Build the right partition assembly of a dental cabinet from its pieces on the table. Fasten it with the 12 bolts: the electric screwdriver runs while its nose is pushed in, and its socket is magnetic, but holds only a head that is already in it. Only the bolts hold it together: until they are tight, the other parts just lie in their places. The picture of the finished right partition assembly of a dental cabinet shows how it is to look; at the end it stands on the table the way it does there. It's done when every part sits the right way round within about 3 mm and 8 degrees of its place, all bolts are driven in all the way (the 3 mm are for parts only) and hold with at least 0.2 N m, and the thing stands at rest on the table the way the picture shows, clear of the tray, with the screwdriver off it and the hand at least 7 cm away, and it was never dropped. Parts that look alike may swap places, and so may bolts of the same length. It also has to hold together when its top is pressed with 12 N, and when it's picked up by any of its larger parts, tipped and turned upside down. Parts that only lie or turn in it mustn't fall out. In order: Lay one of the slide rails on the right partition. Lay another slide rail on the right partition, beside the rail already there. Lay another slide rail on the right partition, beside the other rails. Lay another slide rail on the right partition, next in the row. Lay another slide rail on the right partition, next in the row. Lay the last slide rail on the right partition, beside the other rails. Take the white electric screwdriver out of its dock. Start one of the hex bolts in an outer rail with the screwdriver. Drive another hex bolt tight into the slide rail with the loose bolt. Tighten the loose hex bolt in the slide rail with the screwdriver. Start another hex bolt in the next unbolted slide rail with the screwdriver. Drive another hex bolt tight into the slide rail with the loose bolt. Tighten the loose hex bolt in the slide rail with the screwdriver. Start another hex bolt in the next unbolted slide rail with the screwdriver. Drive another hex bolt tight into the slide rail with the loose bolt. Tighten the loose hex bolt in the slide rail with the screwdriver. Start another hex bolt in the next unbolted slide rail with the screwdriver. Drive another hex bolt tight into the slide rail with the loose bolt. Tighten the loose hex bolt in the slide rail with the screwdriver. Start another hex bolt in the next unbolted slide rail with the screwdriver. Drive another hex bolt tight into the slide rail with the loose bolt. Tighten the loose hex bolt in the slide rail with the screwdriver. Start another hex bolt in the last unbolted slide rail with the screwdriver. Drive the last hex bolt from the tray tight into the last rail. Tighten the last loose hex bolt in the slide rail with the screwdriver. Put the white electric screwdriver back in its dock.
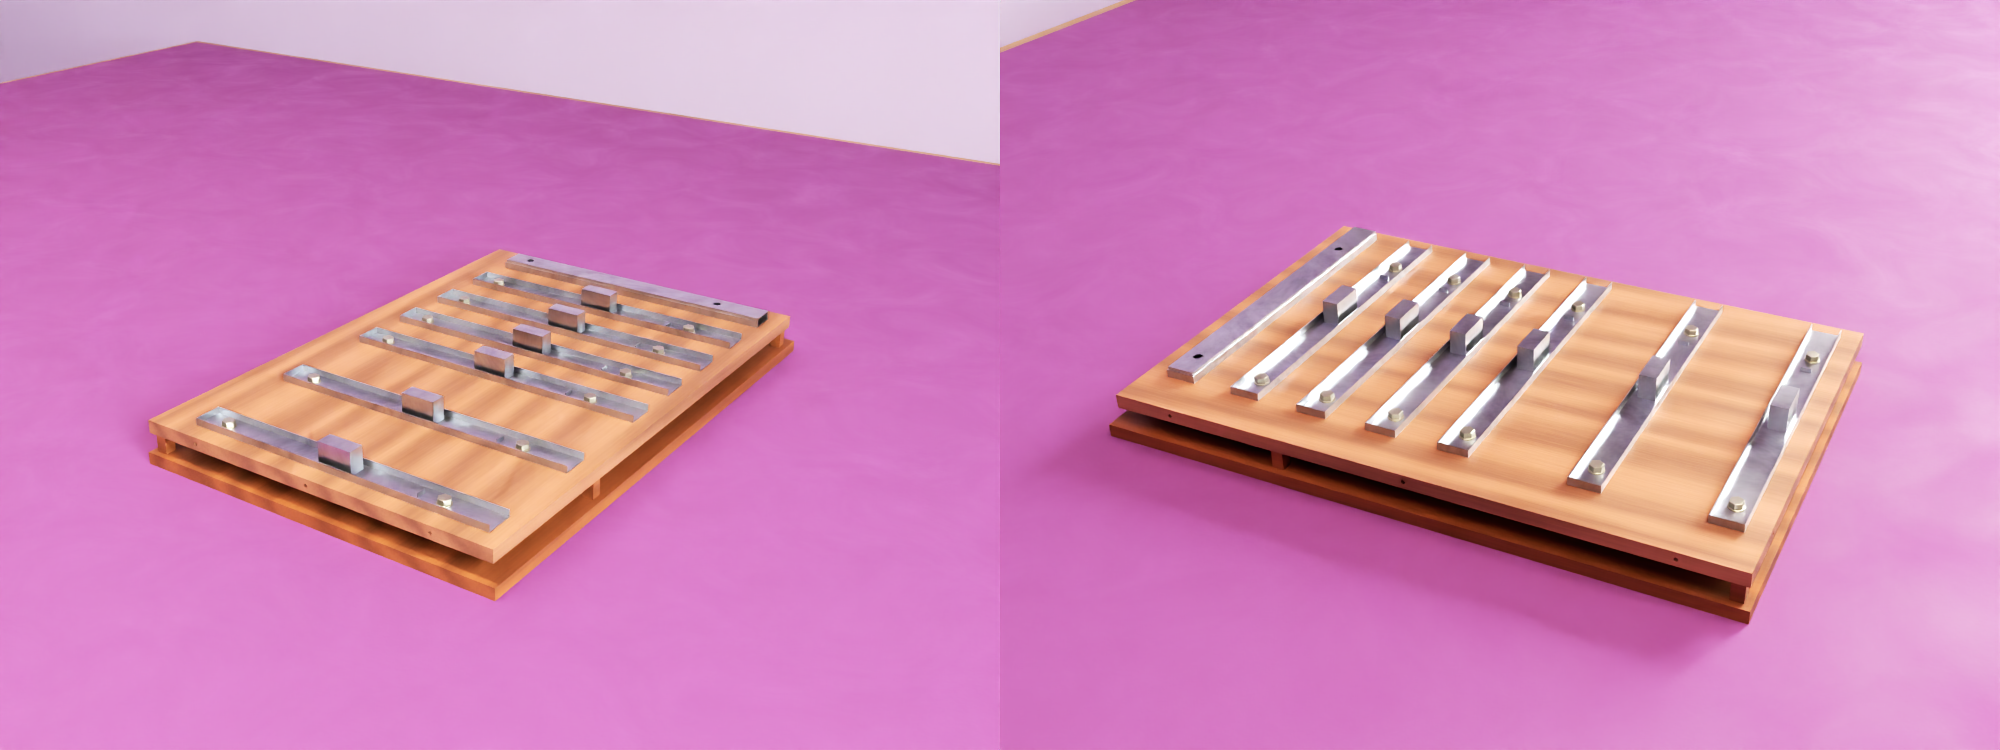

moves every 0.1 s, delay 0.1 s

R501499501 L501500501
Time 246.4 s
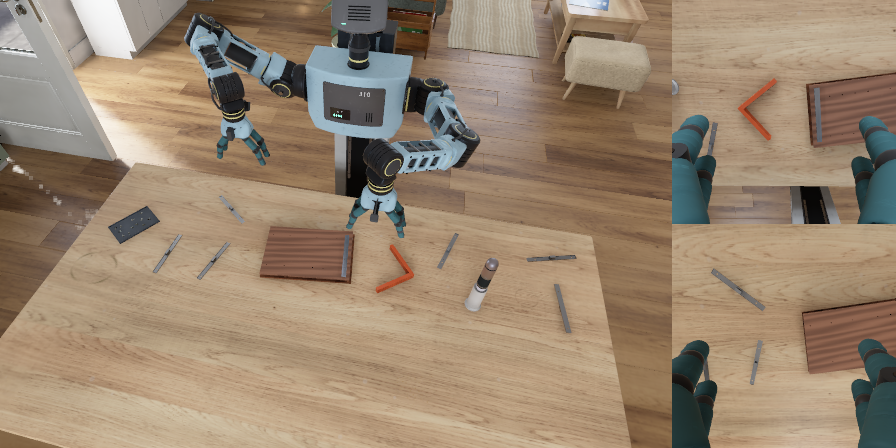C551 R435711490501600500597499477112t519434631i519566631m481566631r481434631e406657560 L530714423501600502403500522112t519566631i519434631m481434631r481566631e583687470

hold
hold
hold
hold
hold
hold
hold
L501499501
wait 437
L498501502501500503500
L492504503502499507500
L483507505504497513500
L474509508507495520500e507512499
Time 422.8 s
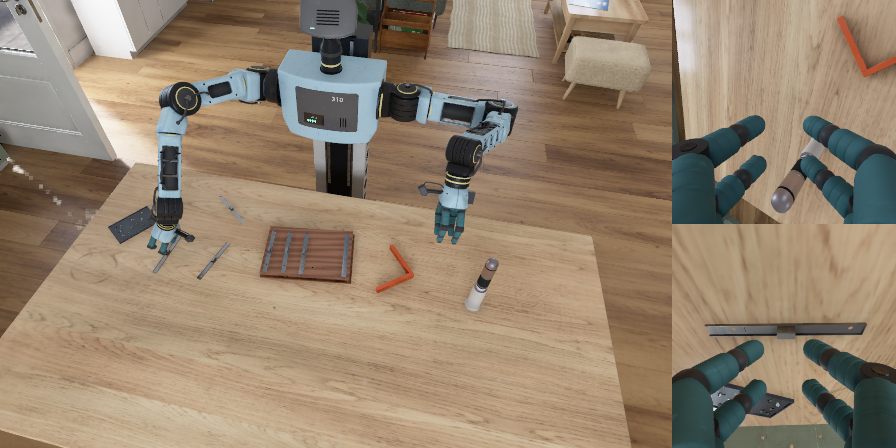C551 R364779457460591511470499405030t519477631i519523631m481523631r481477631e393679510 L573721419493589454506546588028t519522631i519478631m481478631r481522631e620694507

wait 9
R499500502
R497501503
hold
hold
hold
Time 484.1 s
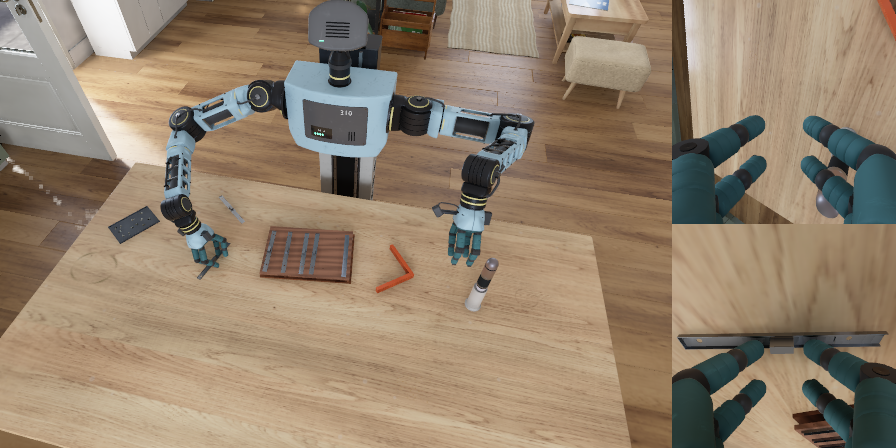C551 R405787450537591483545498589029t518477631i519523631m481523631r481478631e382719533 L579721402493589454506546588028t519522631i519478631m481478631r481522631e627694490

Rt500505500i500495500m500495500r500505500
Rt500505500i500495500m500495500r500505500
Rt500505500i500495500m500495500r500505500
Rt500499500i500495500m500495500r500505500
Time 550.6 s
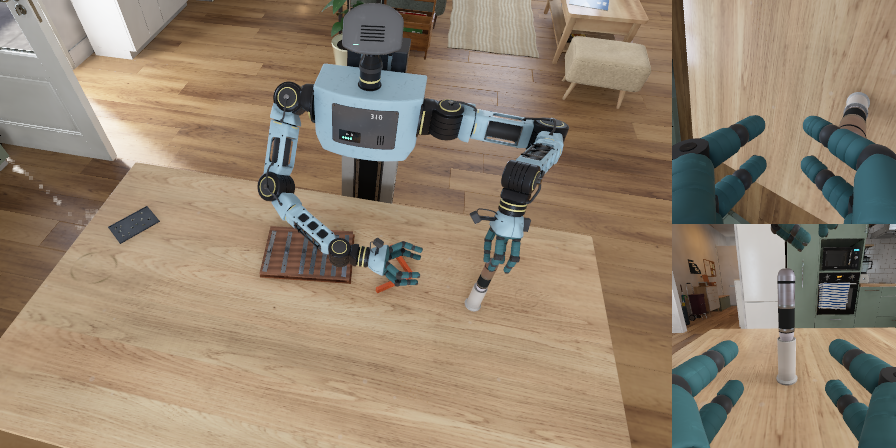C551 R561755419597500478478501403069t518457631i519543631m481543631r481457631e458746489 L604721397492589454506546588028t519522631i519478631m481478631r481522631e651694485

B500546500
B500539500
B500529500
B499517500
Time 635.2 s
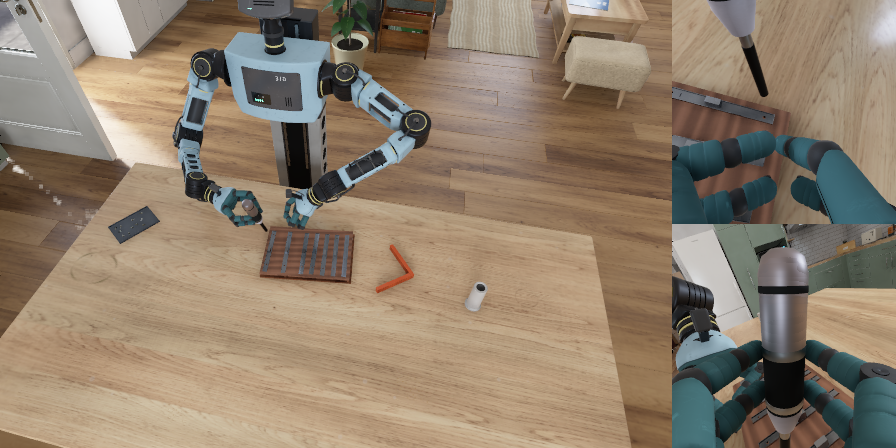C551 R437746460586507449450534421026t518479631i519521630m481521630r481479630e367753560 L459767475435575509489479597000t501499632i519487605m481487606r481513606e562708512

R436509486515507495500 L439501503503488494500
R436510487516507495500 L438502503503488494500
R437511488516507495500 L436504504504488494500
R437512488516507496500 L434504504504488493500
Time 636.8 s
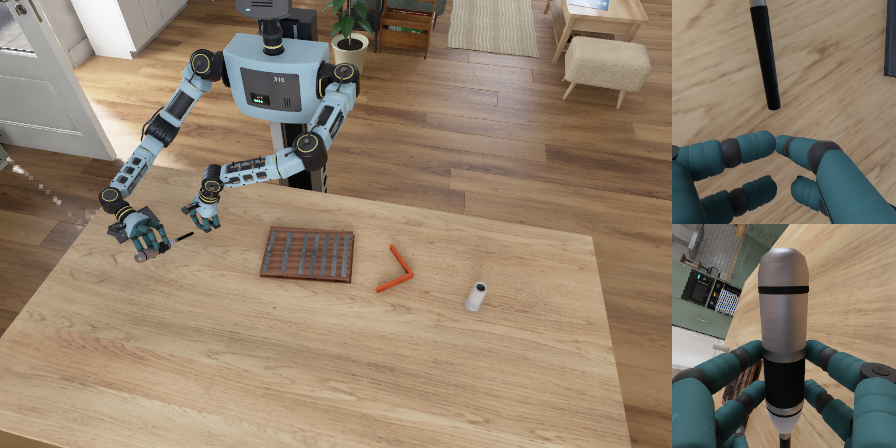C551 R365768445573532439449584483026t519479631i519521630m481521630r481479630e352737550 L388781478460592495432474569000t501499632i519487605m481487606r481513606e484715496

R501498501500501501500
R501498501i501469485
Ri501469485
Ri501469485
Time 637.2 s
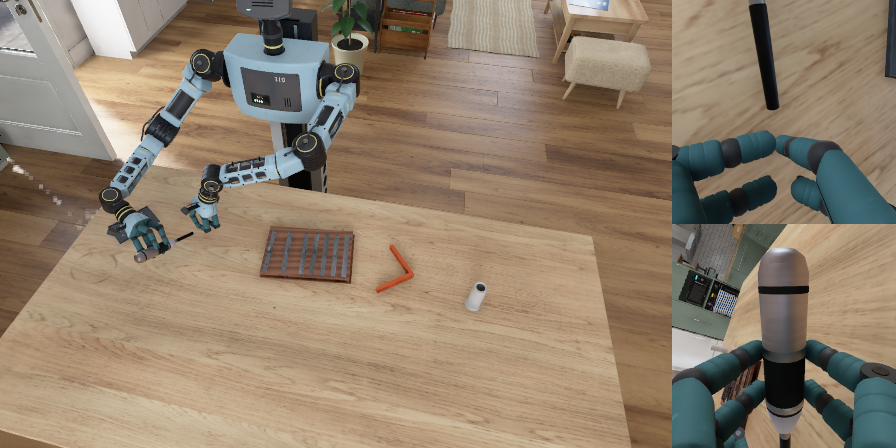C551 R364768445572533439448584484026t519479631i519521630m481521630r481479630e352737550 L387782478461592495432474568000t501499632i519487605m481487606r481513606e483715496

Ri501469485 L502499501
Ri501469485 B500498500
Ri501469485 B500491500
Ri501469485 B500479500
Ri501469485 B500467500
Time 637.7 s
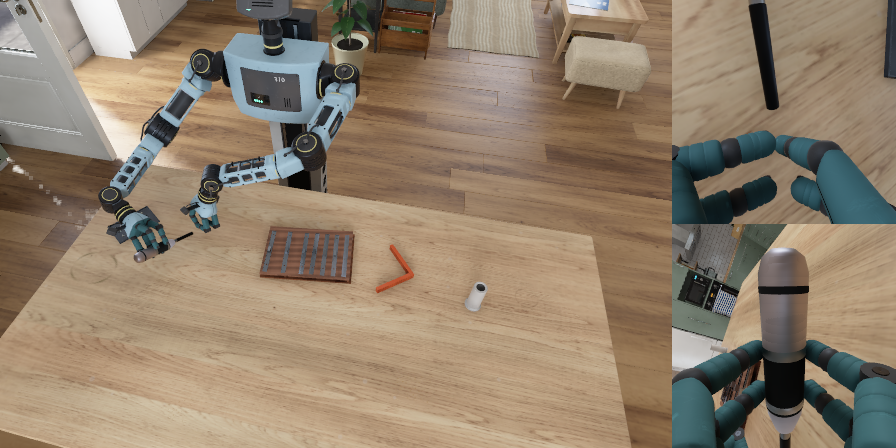C551 R364767445572533439447584484026t519479631i519521630m481521630r481479630e350737551 L387782478461592495432474568000t501499632i519487605m481487606r481513606e482715496

Ri501469485 B500457500
Ri501469485 B500450500
Ri501469485 B500447500
Ri501469485 B500447500
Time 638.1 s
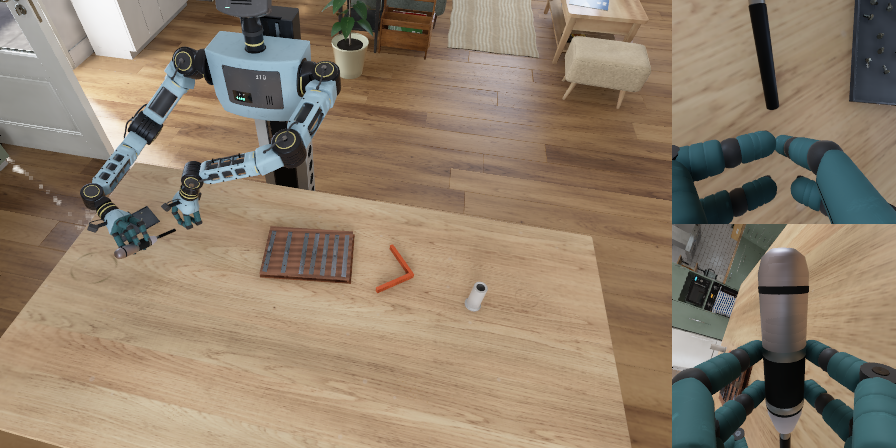C551 R346768449572533439448584484026t519479631i519521630m481521630r481479630e333737555 L369782482461592495432474568000t501499632i519487605m481487606r481513606e465715500

Ri501469485 B500449500
Ri501469485 B500454500
Ri501469485 B500463500
Ri501469485 B500474500
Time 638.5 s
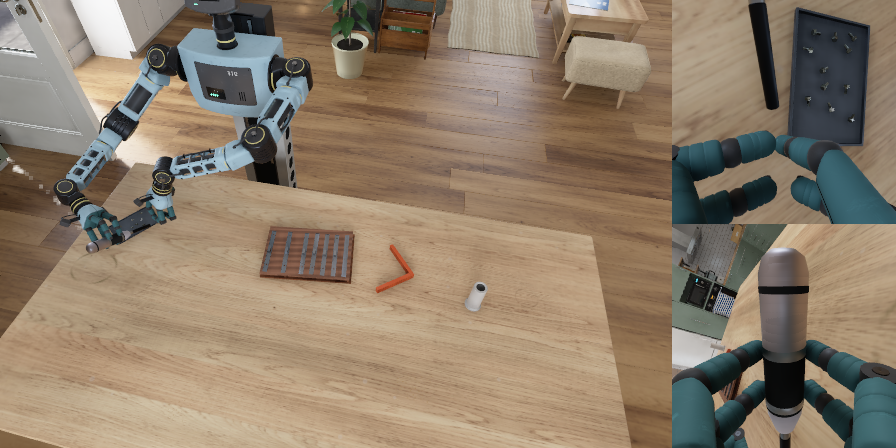C551 R323768454572533439448584484026t519479631i519521630m481521630r481479630e311737560 L346782487461592495432475568000t501499632i519487605m481487606r481513606e443715505

Ri501469485r501531485 B500486500
Ri501469485r501531485
Ri501469485r501531485
Ri501469485
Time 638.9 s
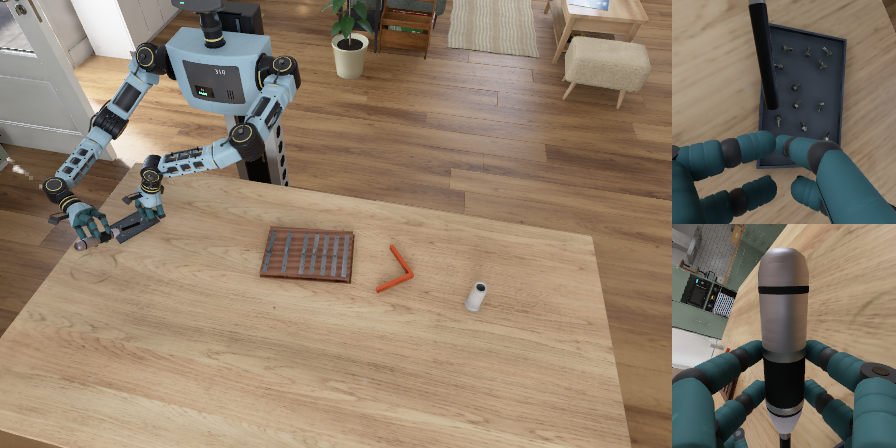C551 R316768456572533439448584484026t519479631i519521630m481521630r481479630e304737562 L339782489461592495432474568000t501499632i519487605m481487606r481513606e436715507

Ri501469485
Ri501469485r501531485
Ri501469485r501531485
Ri501469485r501531485
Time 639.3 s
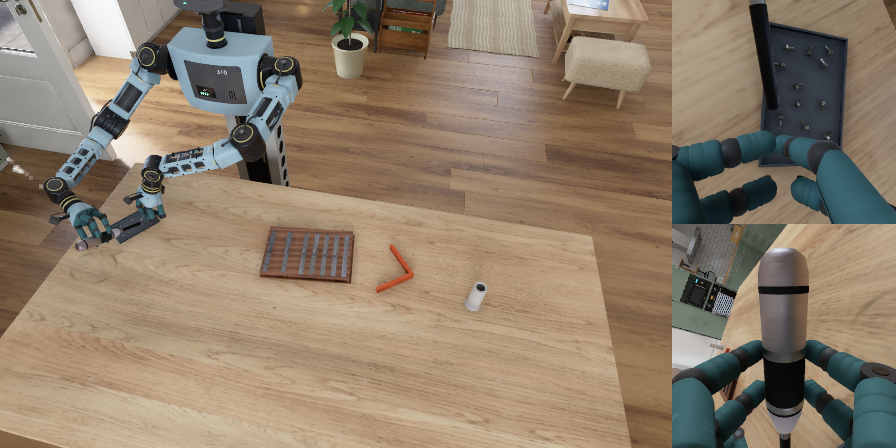C551 R317768456572533439448584484026t519479631i519521630m481521630r481479630e304737562 L340782489461592495432474568000t501499632i519487605m481487606r481513606e436715507

Ri501469485r501531485
Ri501469485r501531485
Ri501469485m501468484r501531485
Ri501469485m501468484r501531485
Rt500519493i501469485m501468484r501531485
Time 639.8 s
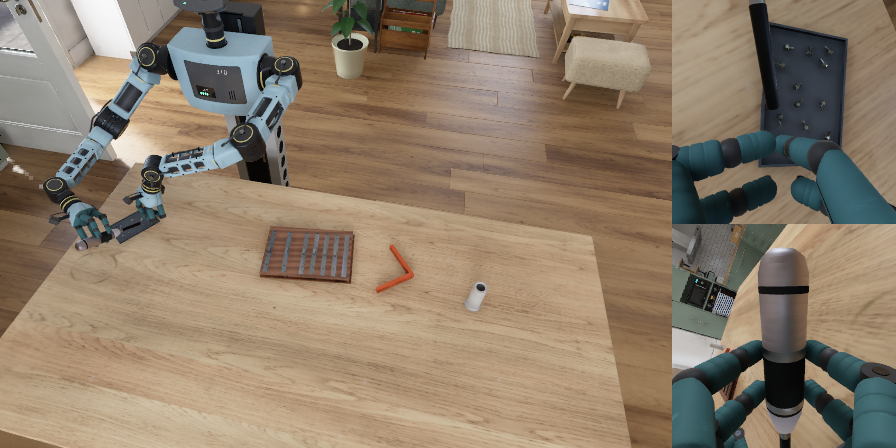C551 R317768456572533439448584484026t519479631i519521630m481521630r481479630e304737562 L340782489461592495432474568000t501499632i519487605m481487606r481513606e436715507

Ri501469485m501468484r501531485
Ri501469485m501468484r501531485
Ri501469485m501468484r501531485
Ri501469485m501468484r501531485
Ri501469485m501468484r501531485
Ri501469485m501468484r501531485
Ri501469485m501468484r501531485
Ri501469485m501468484r501531485
Ri501469485m501468484r501531485
Ri501469485m501468484r501531485
Ri501469485m501468484r501531485
Ri501469485m501468484r501531485
Ri501469485m501468484r501531485
Ri501469485m501468484r501531485
Ri501469485m501468484r501531485
Ri501469485m501468484r501531485
Ri501469485m501468484r501531485
Ri501469485m501468484r501531485
R500501503i501469485m501468484r501531485 L500502501
R496507506500501500500i501469485m501468484r501531485 L495509502
R494513508i501469485m501468484r501531485 L493515503
R495514508i501469485m501468484r501531485 L494516503499500501500
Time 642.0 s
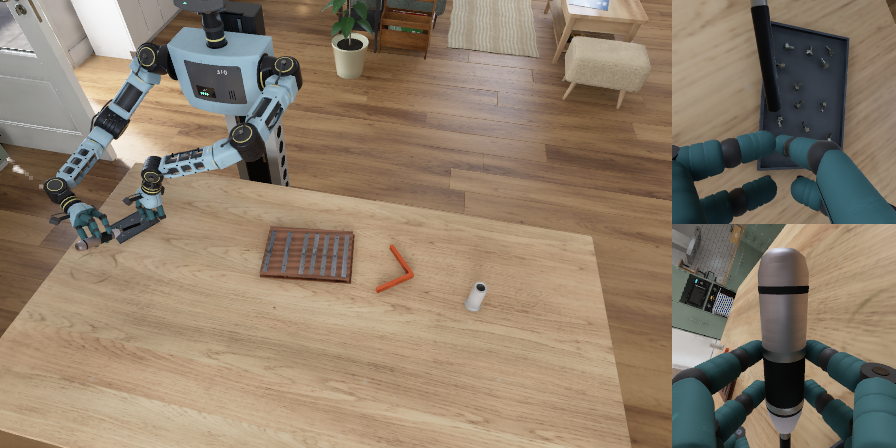C551 R316769456572533438448584484026t519479631i519521630m481521630r481479630e304738562 L339784489461592495432474568000t501499632i519487605m481487606r481513606e435715508

R498513506500501500500i501469485m501468484r501531485 L497514502
R500509504i501469485m501468484r501531485 L500510501
R501506503i501469485m501468484r501531485 L501507501
R501503502i501469485m501468484r501531485 L501505501
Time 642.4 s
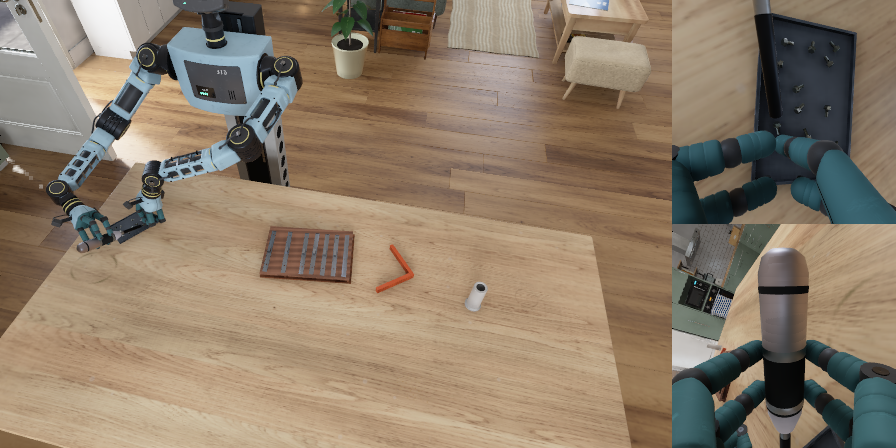C551 R315774458571533438448584485026t519479631i519521630m481521630r481479630e305739562 L337788489460592495432474568000t501499632i519487605m481487606r481513606e433718510

R502502502i501469485m501468484r501531485 L501504502
R502501501i501469485m501468484r501531485 L502503501
R502501501500500501500i501469485m501468484r501531485 L503501501
Ri501469485m501468484r501531485 Lt500501500
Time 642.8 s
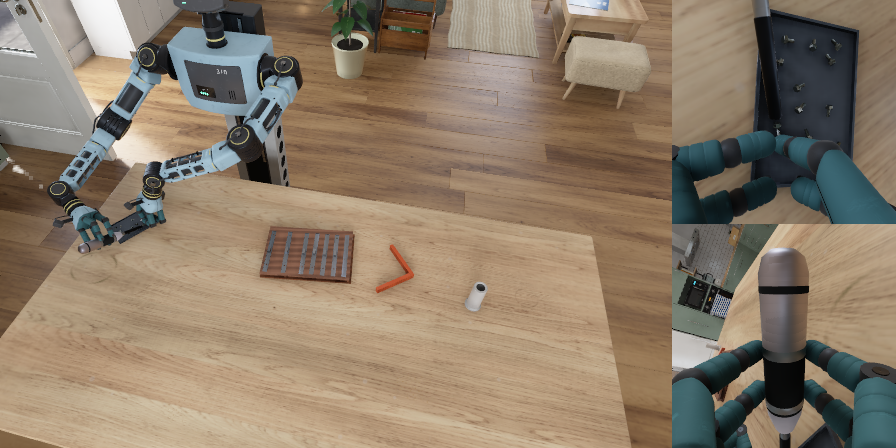C551 R315775458571533438448584485026t519479631i519521630m481521630r481479630e305739562 L337789489460591495432474568000t501499632i519487605m481487606r481513606e432719510

Ri501469484m501468483r501531484
Ri501469484m501468483r501531484
Ri501468484m501468483r501531484
Ri501469484m501468483r501531484 Lt499500500
Ri501469484m501468483r501531484
Ri501469485m501468484r501531485
Ri501469484m501468483r501531484
Ri501468484m501468483r501531484 Lt499500500
Ri501468484m501468483r501531484
Ri501469484m501468483r501531484
Ri501469484m501468484r501531484
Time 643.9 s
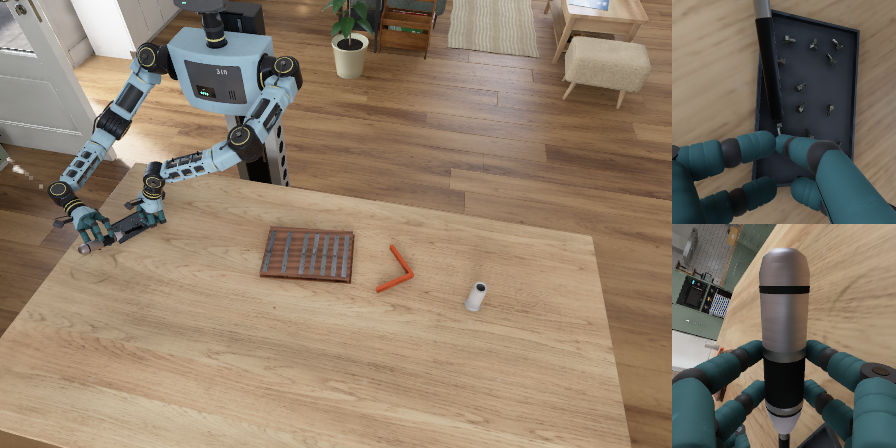C551 R315775458571533438447584485026t519479631i519521630m481521630r481479630e306739562 L337789489460591494432474568000t501500633i519487605m481487606r481513606e433719510

R502499502i501469484m501468484r501531484 L502503501
R502499503i501468484m501468483r501531484
R502499504i501468484m501468483r501531484
R502499503i501468484m501468484r501531484 Lt499500499
R503499503i501469484m501468484r501531484
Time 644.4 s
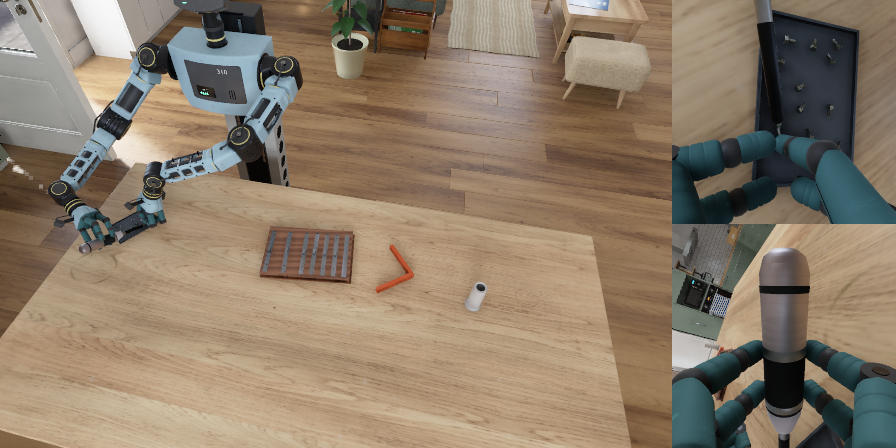C551 R315775459571534438447584485026t519479631i519521630m481521630r481479630e305739563 L337789489460591494432474569000t501500633i519487605m481487606r481513606e433719510

R503499503i501468484m501468484r501531484
Ri501468484m501468484r501531484
R502499503i501468484m501468484r501531484
R502499503i501468484m501468484r501531484
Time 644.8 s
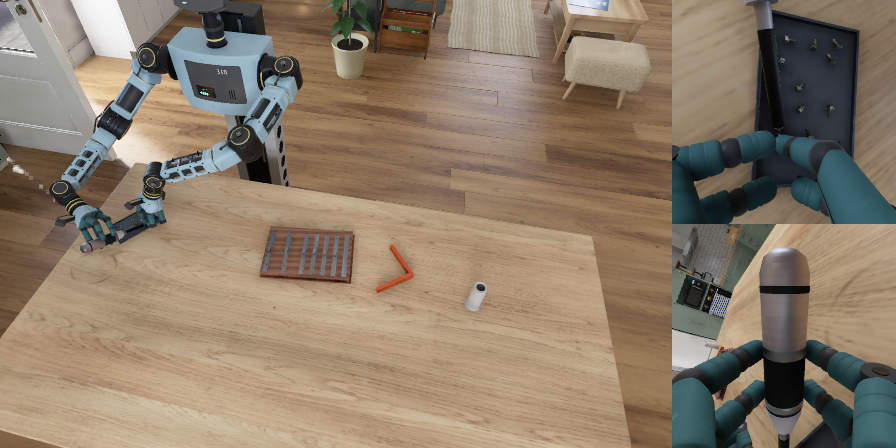C551 R316775459571534438447584485026t519479631i519521630m481521630r481479630e305740564 L337789489460591494432474569000t501500632i519487605m481487606r481513606e433719510

R502499504i501468484m501468484r501531484
R502499504i501468484m501468484r501532484
Ri501468484m501468484r501532484 Lt498500500
R502498502i501468484m501468484r501532484
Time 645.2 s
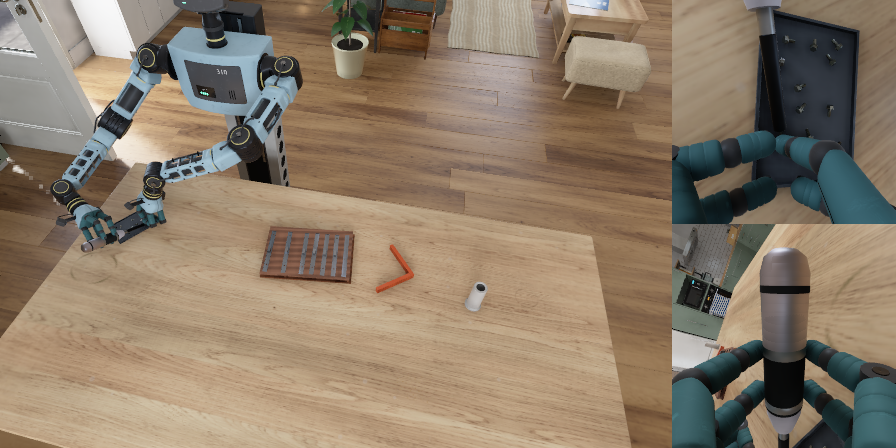C551 R316776460571534438447584485026t519479631i519521630m481521630r481479630e305740565 L337789489460591494432474568000t501500632i519487605m481487606r481513606e433719510

Ri501468484m501468484r501532484
R501497500i501468484m501468484r501531484
R500495499i501468484m501468484r501531484 L502501502
R499492497i501468484m501468484r501531484 L502497502t499501500
R499489497i501469484m501468484r501531485 L502493501
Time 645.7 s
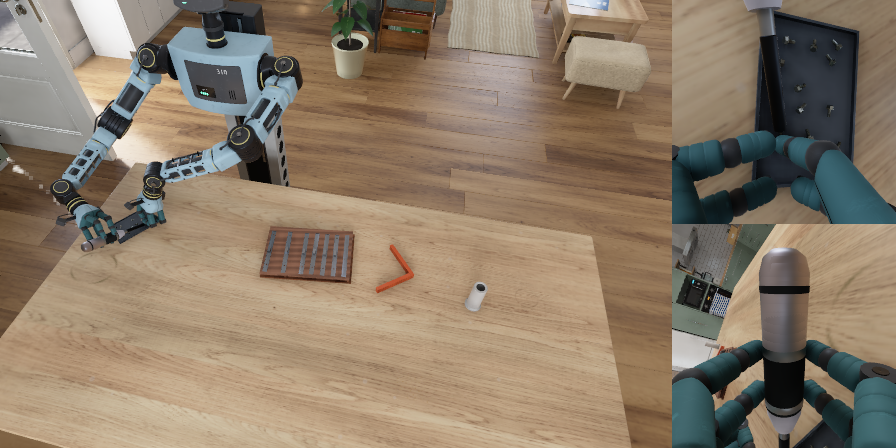C551 R316775460571534438447584485026t519479631i519521630m481521630r481479630e305740565 L337789489460591494432474568000t501499633i519487605m481487606r481513606e433719510

R499487497i501469484m501468484r501531485 L502489501
R500488498i501469484m501468484r501531485 L501492501t500500499
R500491499i501469484m501468484r501531485
Ri501469484m501468484r501531485 L501499501
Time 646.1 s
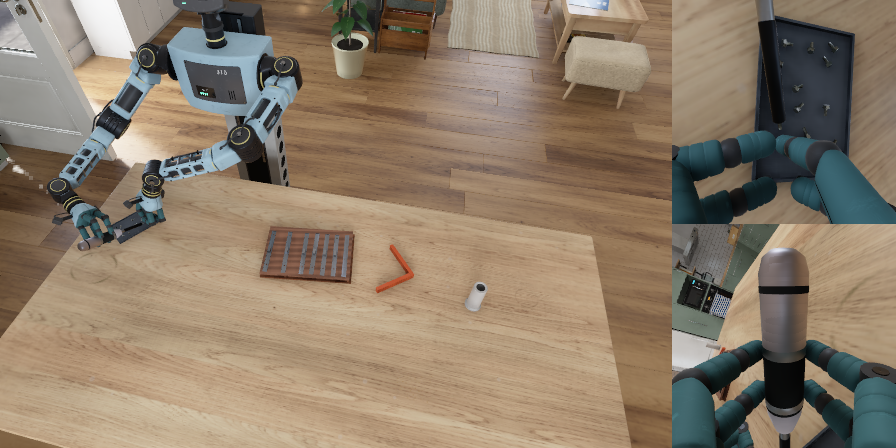C551 R315772459571534438447583485026t519479631i519521630m481521630r481479630e304739565 L337787489460592494432474568000t501500633i519487605m481487606r481513606e433718510

Ri501469484m501468484r501531485
Ri501469484m501468484r501531485
Ri501469484m501468484r501531485
Ri501469484m501468484r501531485
Ri501469484m501468484r501531485
Ri501469484m501468484r501531485
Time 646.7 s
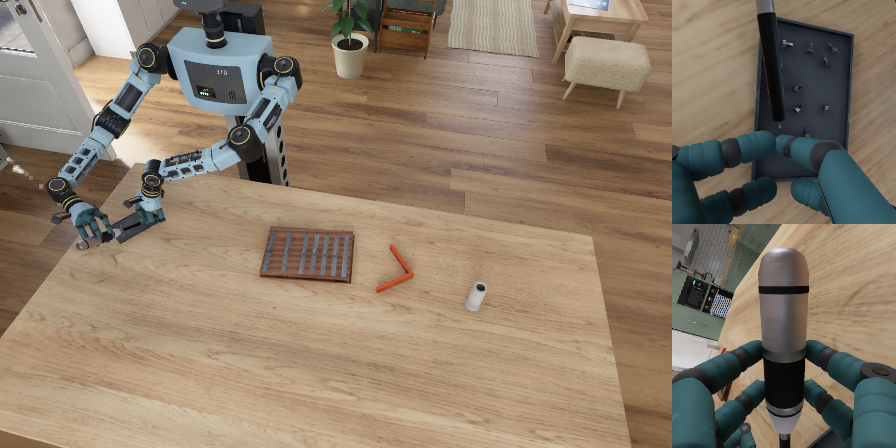C551 R315771459571533438447583485026t519479631i519521630m481521630r481479630e304739564 L337787489460592495432474568000t501500632i519487605m481487606r481513606e433718510

Ri501469484m501468484r501531485
Ri501469484m501468484r501531485
Ri501469484m501468484r502531485
Ri502469484m501468484r502531485
Ri502469484m502468484r502531485
Ri502469484m502468484r502531485
Ri502468484m502468484r502531485
Ri502468484m502468484r502531485
Ri502469484m502468484r502531485
Ri502469484m502468484r502531485
Ri502468484m502468484r502531485
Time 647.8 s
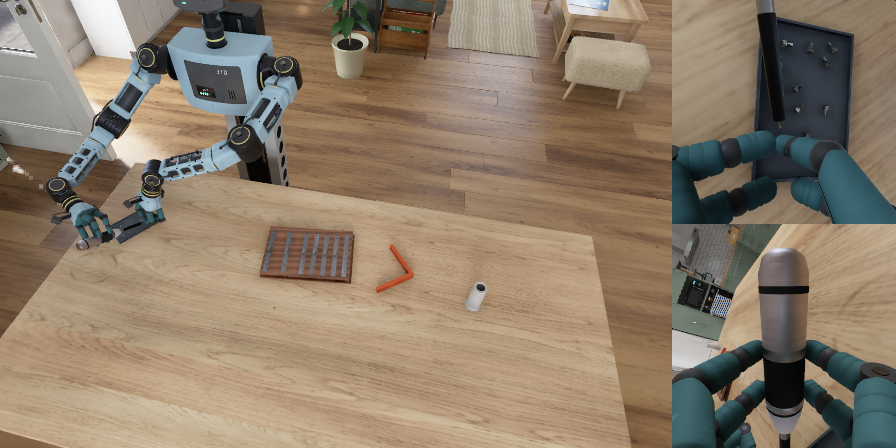C551 R315771458571533438447583485026t519479631i519521630m481521630r481479630e304739564 L337787489460592495432474568000t501500632i519487605m481487606r481513606e433718510

Ri502468484m502468484r502531485
Ri502468484m502468484r502531485
Ri502469484m502468484r502531485
Ri502468484m502468484r502531485
Ri502468484m502468484r502531485
Ri502468484m502468484r502531485
Ri502468484m502468484r502531485
Ri502468484m502468484r502531485
Ri502468484m502468484r502531485
Ri502468484m502468484r502531485
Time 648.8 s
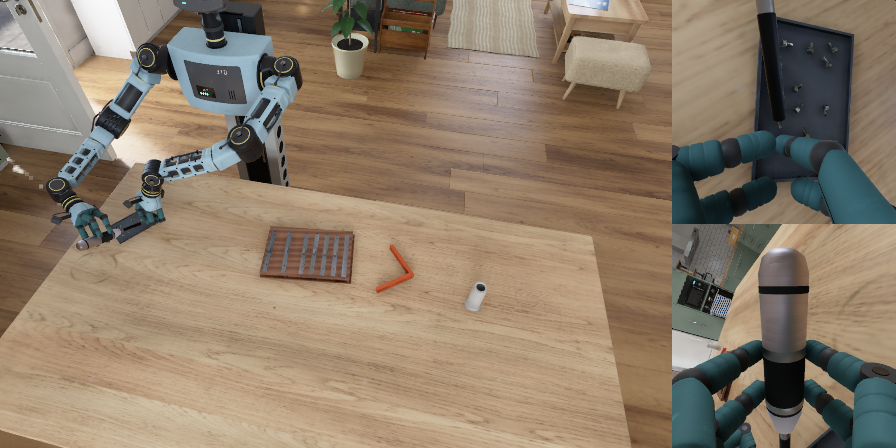C551 R315771458571533438447583485026t519479631i519521630m481521630r481479630e304739564 L337787489460592495432474568000t501500632i519487605m481487606r481513606e433718510

Ri502468484m502468484r502531485
Ri502468484m502468484r502531485
Ri502468484m502468484r502531485
Ri502468484m502468484r502531485
Ri502468484m502468484r502531485
Ri502468484m502468484r502531485
Ri502468484m502468484r502531485
Ri502468484m502468484r502531485
Ri502468484m502468484r502531485
Rt499519493i502468484m502468484r502531485
Ri502468484m502468484r502531485
Ri502468484m502468484r502531485
Ri502468484m502468484r502531485
Ri502469484m502468484r502531485
Ri502469484m502468484r502531485
Ri502468484m502468484r502531485
Ri502468484m502468484r502531485
Ri502468484m502468484r502531485
Ri502469484m502468484r502531485
Ri502469484m502468484r502531485
Ri502468484m502468484r502531485
Ri502468484m501468484r502531485
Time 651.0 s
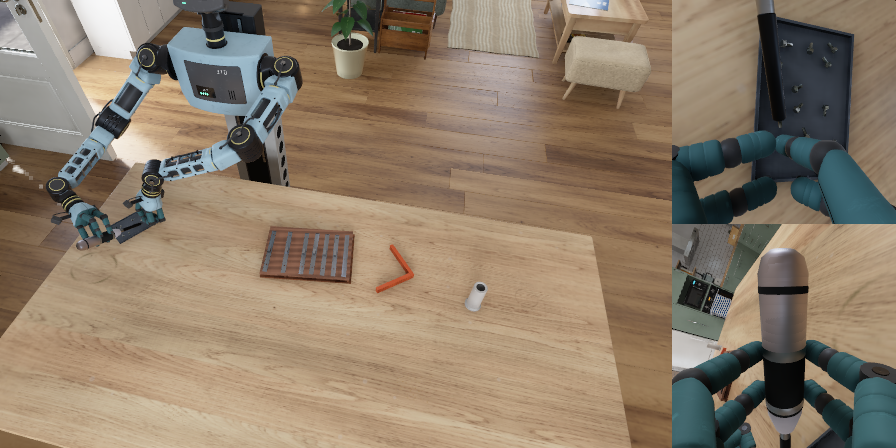C551 R315771458571533438447583485026t518479631i519521630m481521630r481479630e304739564 L337787489460592495432474568000t501500632i519487605m481487606r481513606e433718510

Ri501468484m501468484r501531485
Ri501468484m501468484r501531485
Ri501468484m501468484r501531485
Ri501468484m501468484r501531485
Ri501468484m501468484r501531485
Ri501468484m501468484r501531485
Ri501468484m501468484r501531485
Ri501468484m501468484r501531485
Ri501468484m501468484r501531485
Ri501468484m501468484r501531485
Ri501468484m501468484r501531485
Ri501468484m501468484r501531485
Ri501468484m501468484r501531485
Rt501519493i501468484m501468484r501531485
Ri501468484m501468484r501531485
R502495502i501468484m501468484r501531485 L502496501
R502489501499500500500t500519493i501468484m501468484r501531485 L502491501
R508482501496498501500i501468484m501468484r501531485 L509487498497500502500
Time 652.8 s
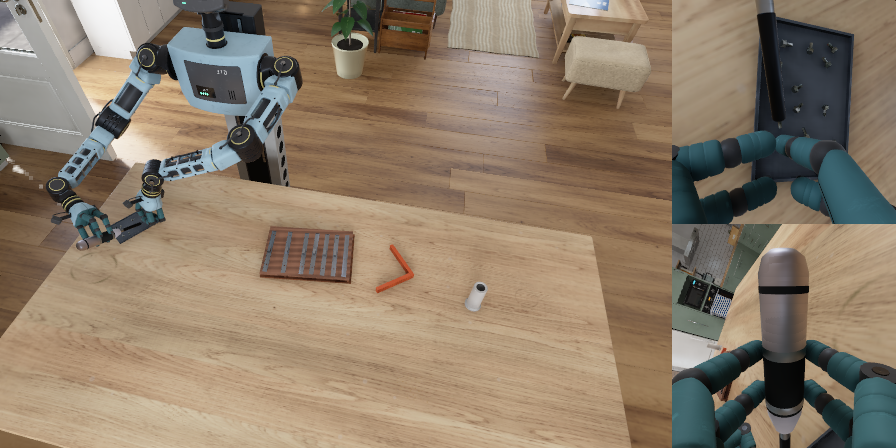C551 R315771459571533438447583485026t519479631i519521630m481521630r481479630e304739564 L337787489460592495432474568000t501500632i519487605m481487606r481513606e433718510

R517477500490494502500i501468484m501468484r501531485 L518485494493500504500e524490486
R532472499484491503500i501468484m501468484r501531485 L533486488490501505500
R546468498478488504500i501468484m501468484r501531485 L546487483488501506500
R555467497476487504500i501468484m501468484r501531485 L556488480487501506500
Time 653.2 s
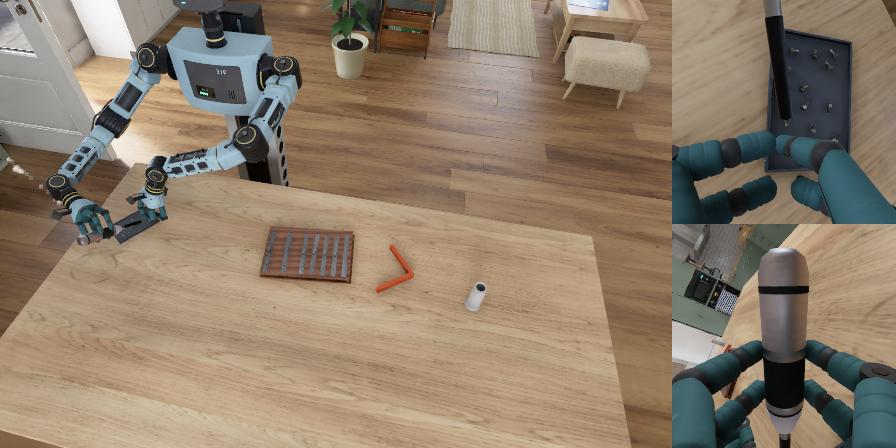C551 R320764458573529439447581475026t518479631i519521630m481521630r481479630e304739565 L342782487457590489433477570000t501500632i519487605m481487606r481513606e440715505

R560468497475486504500i501468484m501468484r501531485 L561489478487501506500e566491488
R562471497476486504500i501468484m501468484r501531485 L563491477488501506500
R564473498476486504500i501468484m501468484r501531485 L563492477488501506500
R565475499476487505500i501468484m501468484r501531485e520506485 L563493477489501506500e565494506
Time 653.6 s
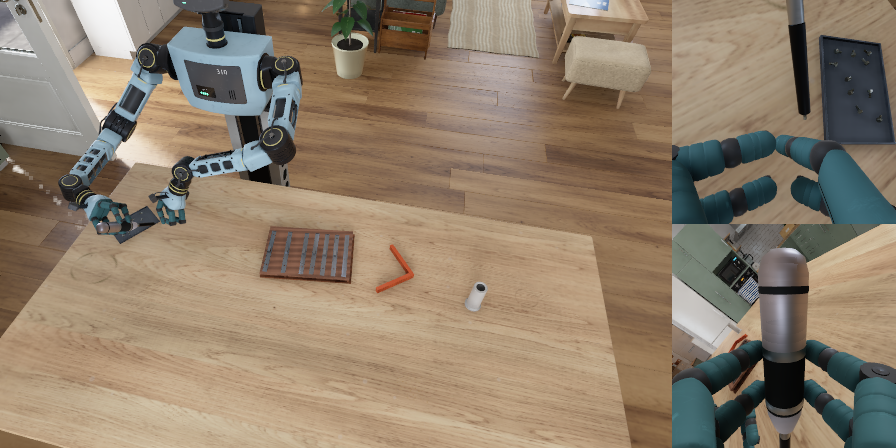C551 R339754457581517444449567446026t518479631i519521630m481521630r481479630e309743564 L361778479451584476435483574000t501500632i519487605m481487606r481513606e462712501

R566477501476487505500i501468484m501468484r501531485 L564494477489501505500
R566479503476487505500i501468484m501468484r501531485 L564495477488501505500
R566481504475486504500i501468484m501468484r501531485 L563496477488501505500
R565483507473485505500i501468484m501468484r501531485 L562497477487501506500e555497525
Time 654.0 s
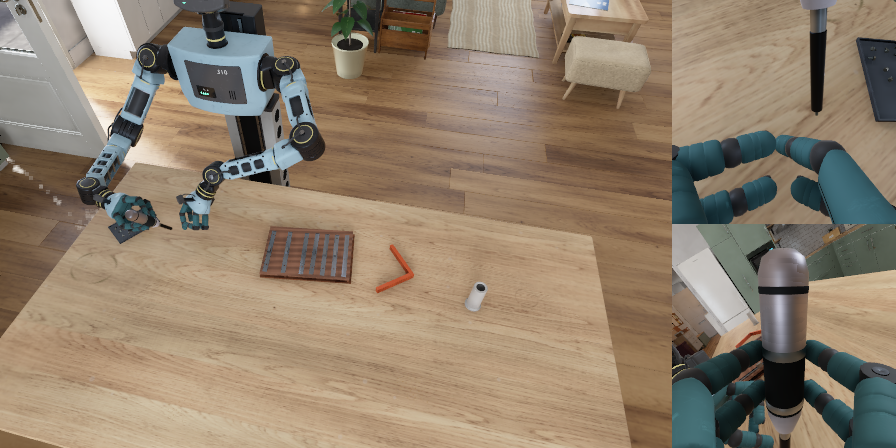C551 R361746456588508454456546423026t518479631i519521630m481521630r481479630e316745559 L381776471445576466436488576000t501500632i519487605m481487606r481513606e484711504

R564485511471484505500i501468484m501468484r501531485 L561497476486501507500
R556488514472484505500i501468484m501468484r501531485 L555498479486501506500
R544492516476486504500i501468484m501468484r501531485 L546499483487501506500
R528496513482490503500i501468484m501468484r501531485 L532499489490501504500
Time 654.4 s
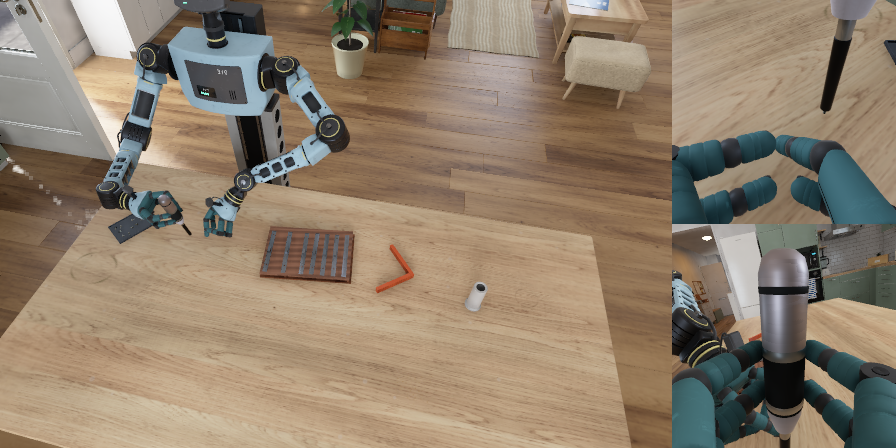C551 R382741460595501469469516406026t518479631i519521630m481521630r481479630e326746553 L401775462439566456438496578000t501500632i519487605m481487606r481513606e502711513

Ri501468484m501468484r501531485 L518500494494500503500
Ri501468484m501468484r501531485
Ri501468484m501468484r501531485
Ri501468484m501468484r501531485
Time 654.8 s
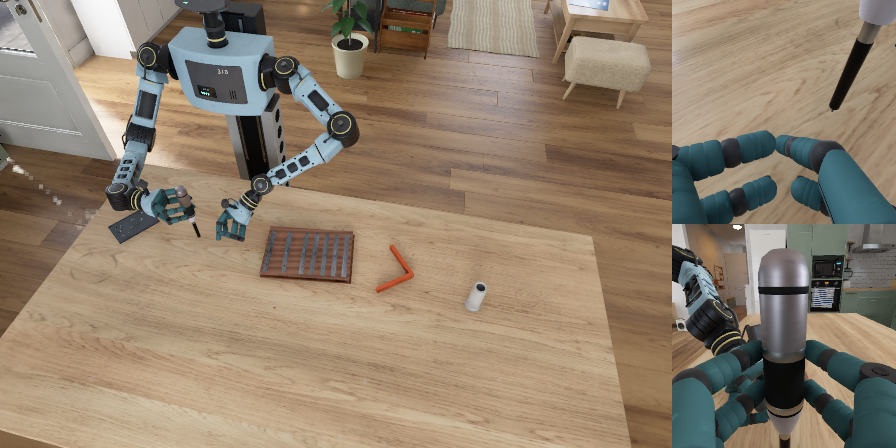C551 R390740463597499478478500403026t518479631i519521630m481521630r481479630e329746551 L409774459436559451439500579000t501500632i519487605m481487606r481513606e508712519

Ri501468484m501468484r501531485
Ri501468484m501468484r501531485
Ri501468484m501468484r501531485
Ri501468484m501468484r501531485 B500504500
Ri501468484m501468484r501531485 B500511500
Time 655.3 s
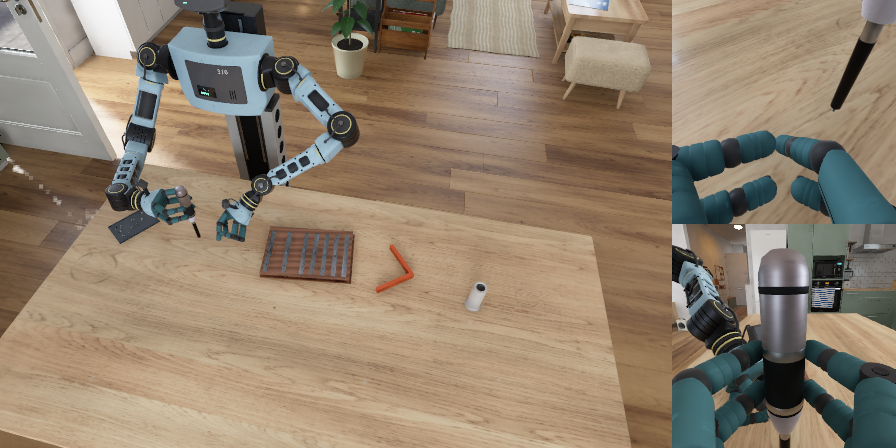C551 R390740463597499478478500403026t518479631i519521630m481521630r481479630e329746551 L410774459436559450438500579000t501500632i519487605m481487606r481513606e508712519

Ri501468484m501468484r501531485 B500520500
Ri501468484m501468484r501531485 B500528500
Ri501468484m501468484r501531485 B500536500
Ri501468484m501468484r501531485 B499542500
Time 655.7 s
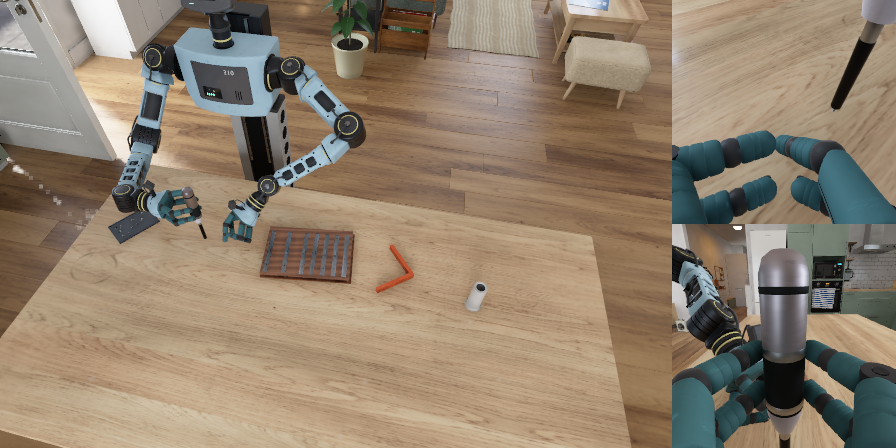C551 R397740461597499478478500403026t518479631i519521630m481521630r481479630e337746550 L417774457437559450438500579000t501500632i519487605m481487606r481513606e516712517

Ri501468484m501468484r501531485 B499548500
Ri501468484m501468484r501531485 B500554500
Ri501468484m501468484r501531485 B500559499
Ri501468484m501468484r501531485 B500562499
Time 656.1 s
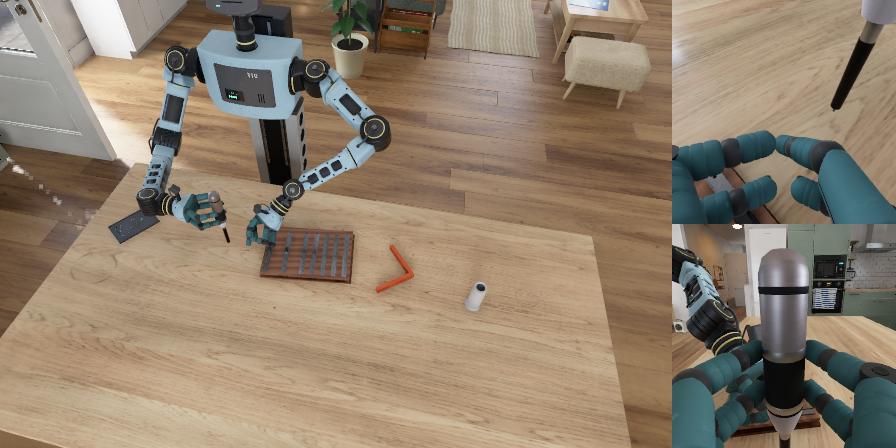C551 R417740457597499478478500403026t518479631i519521630m481521630r481479630e357746545 L437774453437559450438500579000t501500632i519487605m481487606r481513606e537712512

Ri501468484m501468484r501531485 B500564500
Ri501468484m501468484r501531485 B499565500
Ri501468484m501468484r501531485 B499565500
R500498502i501468484m501468484r501531485 B500563500
